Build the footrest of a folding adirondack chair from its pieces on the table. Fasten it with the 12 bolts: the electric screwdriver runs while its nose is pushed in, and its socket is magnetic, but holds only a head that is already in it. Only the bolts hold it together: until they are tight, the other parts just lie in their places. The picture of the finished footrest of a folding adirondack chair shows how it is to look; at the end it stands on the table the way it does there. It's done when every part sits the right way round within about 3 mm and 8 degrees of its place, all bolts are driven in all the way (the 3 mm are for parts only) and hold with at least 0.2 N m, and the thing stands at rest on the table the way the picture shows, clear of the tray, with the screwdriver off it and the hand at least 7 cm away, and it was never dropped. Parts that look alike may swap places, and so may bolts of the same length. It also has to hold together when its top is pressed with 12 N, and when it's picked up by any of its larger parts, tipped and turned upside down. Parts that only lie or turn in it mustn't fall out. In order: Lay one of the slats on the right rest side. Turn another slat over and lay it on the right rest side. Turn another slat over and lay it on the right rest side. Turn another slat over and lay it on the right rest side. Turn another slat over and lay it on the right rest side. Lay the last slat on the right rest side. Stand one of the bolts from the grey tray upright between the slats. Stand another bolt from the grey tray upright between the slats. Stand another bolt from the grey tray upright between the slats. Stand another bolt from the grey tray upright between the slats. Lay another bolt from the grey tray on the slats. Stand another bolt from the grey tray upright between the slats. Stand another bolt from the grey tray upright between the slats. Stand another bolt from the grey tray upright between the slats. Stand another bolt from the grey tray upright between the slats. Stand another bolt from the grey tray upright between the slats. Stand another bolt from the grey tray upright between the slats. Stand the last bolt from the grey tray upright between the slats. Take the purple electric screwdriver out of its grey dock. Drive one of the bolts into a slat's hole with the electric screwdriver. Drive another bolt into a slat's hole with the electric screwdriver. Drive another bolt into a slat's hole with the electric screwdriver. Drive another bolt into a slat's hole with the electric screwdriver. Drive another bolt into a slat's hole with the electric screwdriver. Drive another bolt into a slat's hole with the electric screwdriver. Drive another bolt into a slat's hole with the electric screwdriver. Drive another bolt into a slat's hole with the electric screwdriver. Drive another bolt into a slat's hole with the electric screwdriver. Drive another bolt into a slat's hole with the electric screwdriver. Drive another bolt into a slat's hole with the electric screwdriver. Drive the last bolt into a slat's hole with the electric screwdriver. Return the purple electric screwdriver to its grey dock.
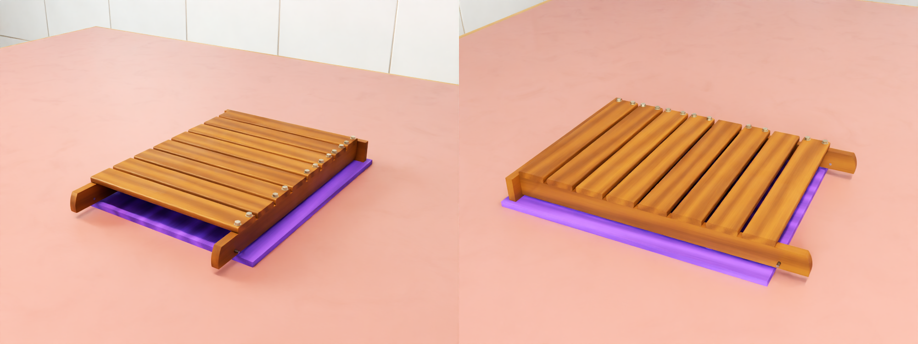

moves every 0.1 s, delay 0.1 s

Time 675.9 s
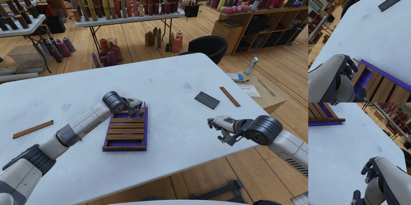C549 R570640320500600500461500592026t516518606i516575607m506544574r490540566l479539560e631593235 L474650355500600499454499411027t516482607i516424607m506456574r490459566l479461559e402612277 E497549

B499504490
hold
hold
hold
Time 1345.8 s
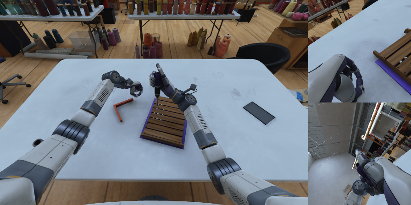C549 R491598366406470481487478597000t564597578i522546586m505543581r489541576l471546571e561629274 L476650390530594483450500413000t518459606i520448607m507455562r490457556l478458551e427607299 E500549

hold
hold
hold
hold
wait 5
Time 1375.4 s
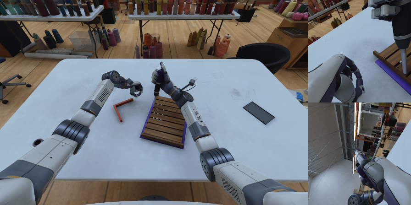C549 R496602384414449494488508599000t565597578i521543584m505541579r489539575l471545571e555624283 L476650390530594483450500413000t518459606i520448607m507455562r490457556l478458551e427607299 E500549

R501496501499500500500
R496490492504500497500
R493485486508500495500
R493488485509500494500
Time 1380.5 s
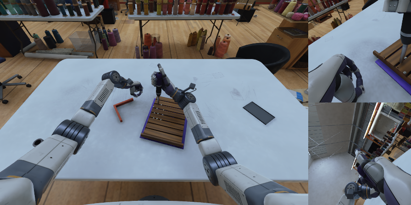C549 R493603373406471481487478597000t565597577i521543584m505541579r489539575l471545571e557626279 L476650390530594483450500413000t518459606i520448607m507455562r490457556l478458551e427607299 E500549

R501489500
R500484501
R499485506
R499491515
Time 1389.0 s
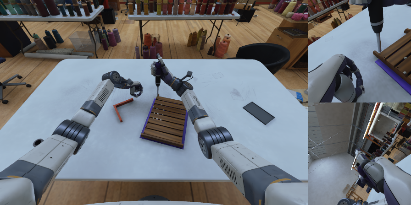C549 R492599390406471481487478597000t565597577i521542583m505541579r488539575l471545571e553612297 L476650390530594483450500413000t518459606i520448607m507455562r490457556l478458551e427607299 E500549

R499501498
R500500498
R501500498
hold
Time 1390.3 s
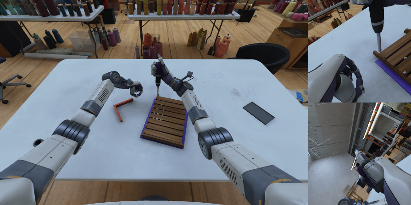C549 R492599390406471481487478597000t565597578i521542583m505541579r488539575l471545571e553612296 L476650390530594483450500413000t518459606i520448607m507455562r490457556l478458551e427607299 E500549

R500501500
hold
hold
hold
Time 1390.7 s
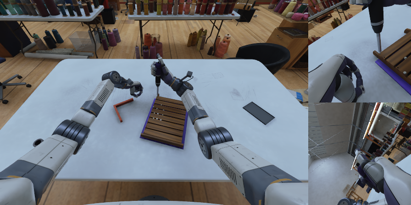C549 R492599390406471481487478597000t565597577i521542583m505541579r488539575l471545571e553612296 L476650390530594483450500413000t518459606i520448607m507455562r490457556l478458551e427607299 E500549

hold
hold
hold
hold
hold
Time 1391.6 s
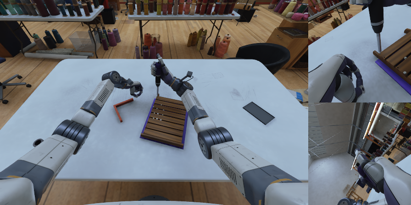C549 R492599390406471481487478597000t565597577i521542583m505541579r488539575l471545571e553612296 L476650390530594483450500413000t518459606i520448607m507455562r490457556l478458551e427607299 E500549

R500500501
R500500502
hold
R499500501
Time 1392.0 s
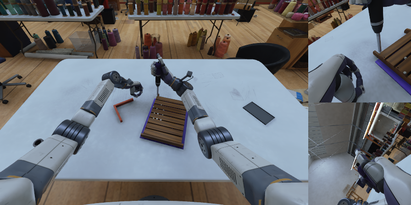C549 R492599390406471481487478597000t565597577i521542583m505541579r488539575l471545571e552612297 L476650390530594483450500413000t518459606i520448607m507455562r490457556l478458551e427607299 E500549

R499500500
R498500499
R499500498
hold
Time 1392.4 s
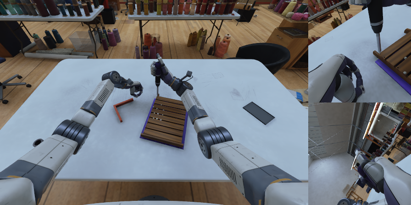C549 R491599390406471481487478597000t565597578i521542583m505541579r488539575l471545571e552612297 L476650390530594483450500413000t518459606i520448607m507455562r490457556l478458551e427607299 E500549

R500498498
hold
R500498498
R500499499
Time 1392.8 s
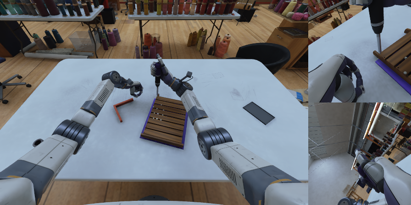C549 R491599390406471481487478597000t565597578i521542583m505541579r488539575l471545571e552613296 L476650390530594483450500413000t518459606i520448607m507455562r490457556l478458551e427607299 E500549

R501500499
R501500499r500501494
R501499499
R501499500
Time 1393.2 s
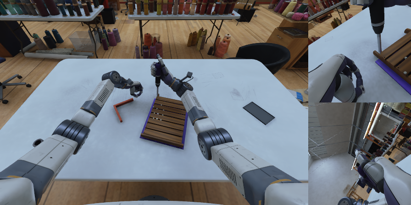C549 R492599389406471481487478597000t565597578i521542583m505541579r488538574l471545571e553613295 L476650390530594483450500413000t518459606i520448607m507455562r490457556l478458551e427607299 E500549

hold
R501499501
Ri500499495
R501499501
hold
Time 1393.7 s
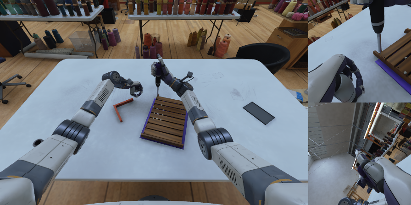C549 R492599390406470481487478597000t565597578i521542583m505541579r488538574l471545571e553613296 L476650390530594483450500413000t518459606i520448607m507455562r490457556l478458551e427607299 E500549

R500499501
R499499501
hold
R499500500
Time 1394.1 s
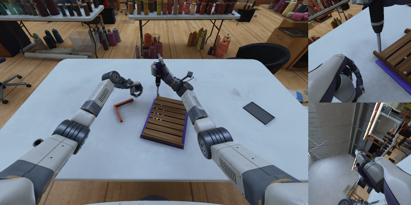C549 R492599390406470481487478597000t565597577i521542583m505541579r488538574l471545571e552612296 L476650390530594483450500413000t518459606i520448607m507455562r490457556l478458551e427607299 E500549

hold
R499499499
R499499498
hold
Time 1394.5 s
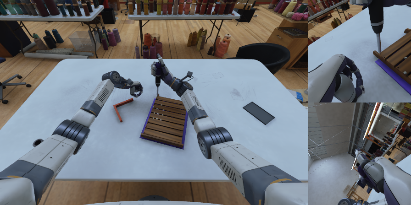C549 R492599390406470481487478597000t565597578i521542583m505541579r488538574l471545571e552612296 L476650390530594483450500413000t518459606i520448607m507455562r490457556l478458551e427607299 E500549

hold
hold
hold
hold
hold
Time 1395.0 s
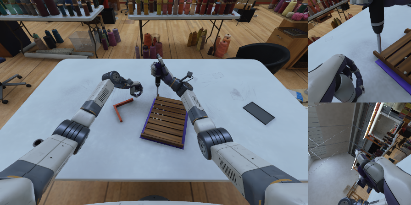C549 R492599390406471481487478597000t565597578i521542583m505541579r488538574l471545571e552613296 L476650390530594483450500413000t518459606i520448607m507455562r490457556l478458551e427607299 E500549

hold
hold
R500500500
R500502500
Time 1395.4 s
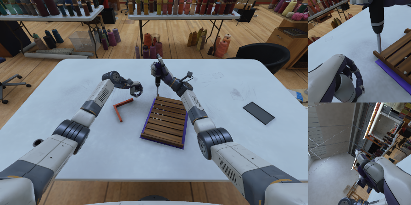C549 R492599390406471481487478597000t565597578i521542583m505541579r488538574l471545571e552612296 L476650390530594483450500413000t518459606i520448607m507455562r490457556l478458551e427607299 E500549

R500503500
R500504500
R500504500
R500503500
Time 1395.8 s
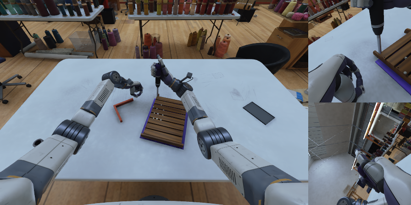C549 R492601390406470481487478597000t565597578i521542583m505541579r488538574l471545571e552612296 L476650390530594483450500413000t518459606i520448607m507455562r490457556l478458551e427607299 E500549

R499502500
R500499500
hold
hold
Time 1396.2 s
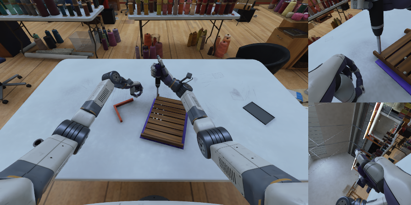C549 R492601390406471481487478597000t565597578i521542583m505541579r488538574l471545571e552612296 L476650390530594483450500413000t518459606i520448607m507455562r490457556l478458551e427607299 E500549

Ri500499495
hold
hold
hold
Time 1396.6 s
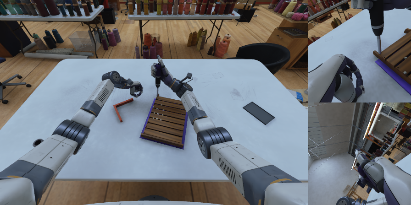C549 R492601390406470481487478597000t565597578i521542582m505540579r488538574l471545571e552612296 L476650390530594483450500413000t518459606i520448607m507455562r490457556l478458551e427607299 E500549

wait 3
R500500499
R499501499
R499502499
R499503499
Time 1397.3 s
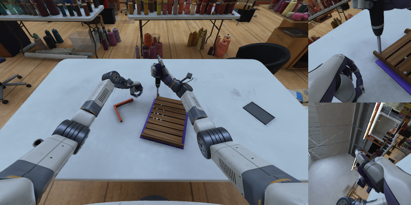C549 R492601390406471481487478597000t565597578i521542582m505541579r488538574l471545571e552612296 L476650390530594483450500413000t518459606i520448607m507455562r490457556l478458551e427607299 E500549

R499504499
R499505499e504500500
hold
R500504500
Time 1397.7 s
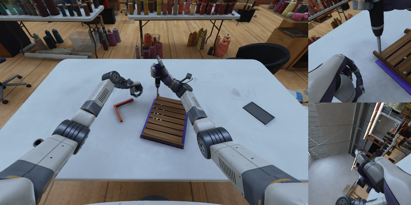C549 R491602390406471481487477596000t565597578i521542582m505541579r489538574l471545571e552612297 L476650390530594483450500413000t518459606i520448607m507455562r490457556l478458551e427607299 E500549

hold
hold
R501504500
hold
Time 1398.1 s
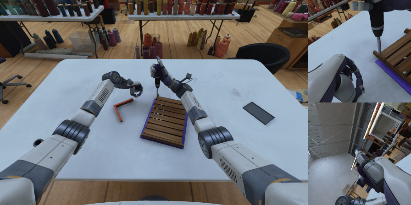C549 R491602389406472480487477596000t565597578i521542582m505541579r489538574l471545571e553612297 L476650390530594483450500413000t518459606i520448607m507455562r490457556l478458551e427607299 E500549

hold
hold
R500505501
hold
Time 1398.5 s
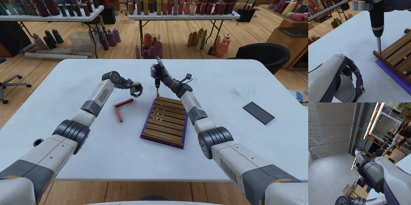C549 R491602389406472480487477596000t566597578i521542582m505541579r489538574l471545571e553612297 L476650390530594483450500413000t518459606i520448607m507455562r490457556l478458551e427607299 E500549

hold
hold
hold
hold
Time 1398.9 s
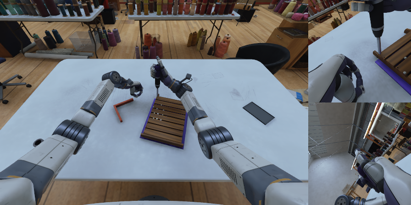C549 R491602389406472480487477596000t565597578i521542582m505541579r489538574l471545571e553612297 L476650390530594483450500413000t518459606i520448607m507455562r490457556l478458551e427607299 E500549

hold
hold
hold
hold
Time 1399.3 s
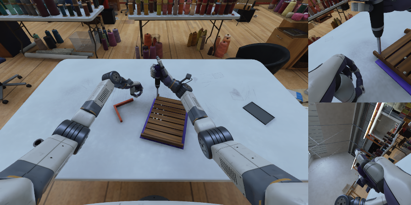C549 R491602389406472480487477596000t565597578i521542582m505541579r489538574l471545571e553612297 L476650390530594483450500413000t518459606i520448607m507455562r490457556l478458551e427607299 E500549

R500504501
hold
R500504500
R501504500
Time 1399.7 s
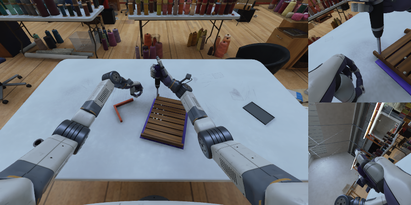C549 R491603389406472480487477596000t565597578i521542582m505540579r489538574l471545571e553612297 L476650390530594483450500413000t518459606i520448607m507455562r490457556l478458551e427607299 E500549

hold
R501505501
hold
hold
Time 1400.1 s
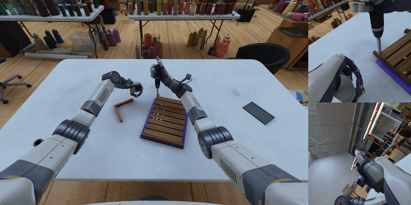C549 R491603389406472480487477596000t565597578i521542582m505541579r489538574l471545571e553612297 L476650390530594483450500413000t518459606i520448607m507455562r490457556l478458551e427607299 E500549

hold
hold
R500505500
hold
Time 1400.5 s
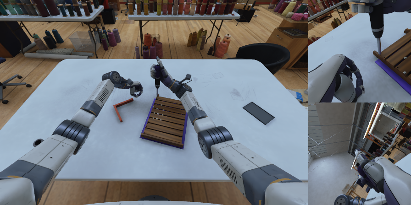C549 R491603389406472480487477596000t565597578i521542582m505541579r489538574l471545571e553612297 L476650390530594483450500413000t518459606i520448607m507455562r490457556l478458551e427607299 E500549

R501505500
hold
hold
hold
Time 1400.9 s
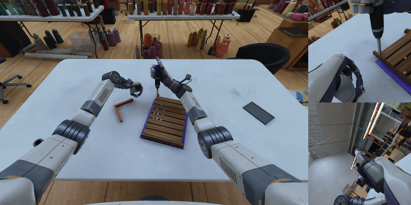C549 R491603389406472480487477596000t565597578i521542582m505541579r489538574l471545571e553612297 L476650390530594483450500413000t518459606i520448607m507455562r490457556l478458551e427607299 E500549

hold
hold
hold
hold
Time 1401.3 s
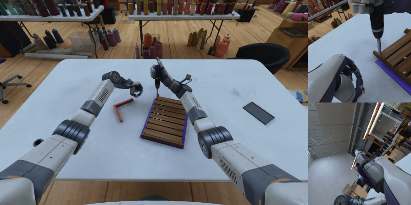C549 R491603389406472480487477596000t565597578i521542582m505541579r489538574l471545571e553612297 L476650390530594483450500413000t518459606i520448607m507455562r490457556l478458551e427607299 E500549

Ri500499495
hold
hold
hold
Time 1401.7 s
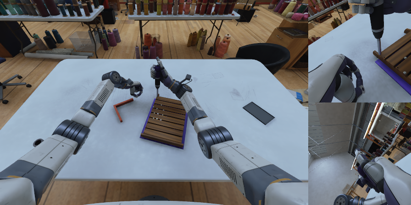C549 R491603389406472480487477596000t565597578i521542582m505540579r489538574l471545571e553612297 L476650390530594483450500413000t518459606i520448607m507455562r490457556l478458551e427607299 E500549

hold
Ri500499495m500501493r500501494
hold
hold
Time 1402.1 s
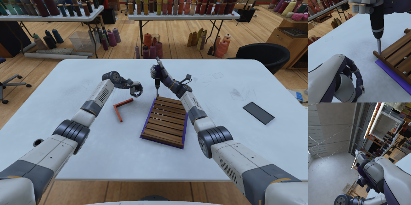C549 R491603389406472480487477596000t565597578i521541582m505540578r489538574l471545571e553612297 L476650390530594483450500413000t518459606i520448607m507455562r490457556l478458551e427607299 E500549

hold
hold
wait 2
R501504499500500501500
R502502494503500501500
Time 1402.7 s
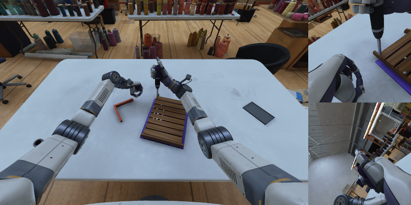C549 R491603389406472480487477596000t565597578i521541581m505539578r489537574l471545571e553612297 L476650390530594483450500413000t518459606i520448607m507455562r490457556l478458551e427607299 E500549

R502501486508500501500
R502503477513500501500
R502505470517500501500
R501507466520500501500
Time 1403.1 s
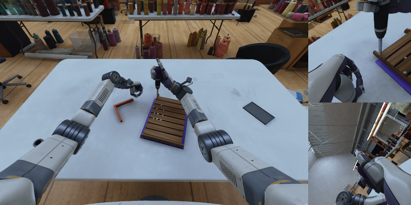C549 R491604383406475477487465593000t565597578i521541581m505539578r489537574l471545571e553617292 L476650390530594483450500413000t518459606i520448607m507455562r490457556l478458551e427607299 E500549

R501509466520500500500e501514484
R500508472516500500500
R501506481512500500500
R501500490
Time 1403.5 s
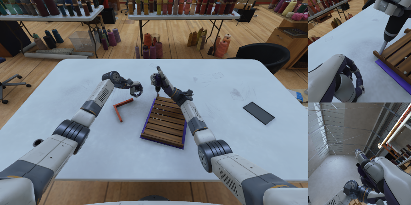C549 R492607371406480472487445583000t565597578i521540581m505539578r489537574l471545571e553621287 L476651390530594483450500413000t518459606i520448607m507455562r490457556l478458551e427607299 E500549

R501495498
R500487508496499500500
R500483513491499500500
R502485510489500499500
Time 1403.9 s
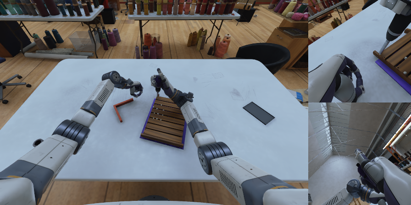C549 R492606370406480471487442581000t565597578i521540581m505539578r489537574l471545571e553621287 L476650390530594483450500413000t518459606i520448607m507455562r490457556l478458551e427607299 E500549

R505490502488501498500
R507493497487501498500e518512484
R508492495485501499500
R508492495486500499500
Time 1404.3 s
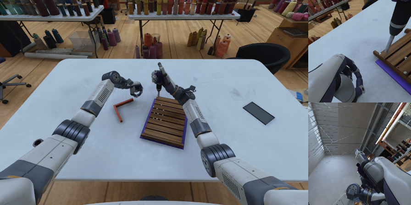C549 R494600372406477476487459590000t565597578i521540581m505539578r489537574l471545571e559624282 L476650390530594483450500413000t518459606i520448607m507455562r490457556l478458551e427607299 E500549

R506493496488500499500
R504496497491500499500
R503497499494501500500
R502498499
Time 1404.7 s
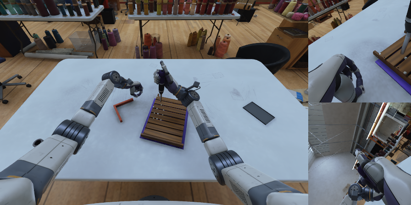C549 R496598371406474479487473595000t565597578i521540581m505539578r489537574l471545571e563626279 L476650390530594483450500413000t518459606i520448607m507455562r490457556l478458551e427607299 E500549

R501498500498500499500
hold
hold
hold
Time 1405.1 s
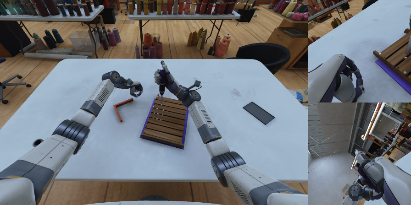C549 R497598371406473481487477596000t565597578i521540581m505539578r489537574l471545571e565626278 L476650390530594483450500413000t518459606i520448607m507455562r490457556l478458551e427607299 E500549

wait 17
R500503499
R499508499
R499510499
R499509499
